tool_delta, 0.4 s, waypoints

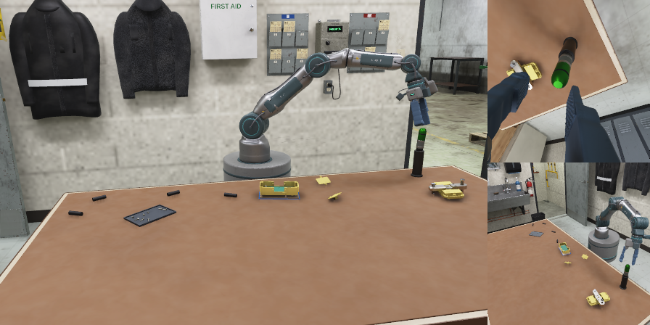R 749 320 1631, 25 94 -23, 67 0 74, 58. Base. Camera 550, -1 28 96, 100 2 0

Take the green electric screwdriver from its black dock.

R523502572
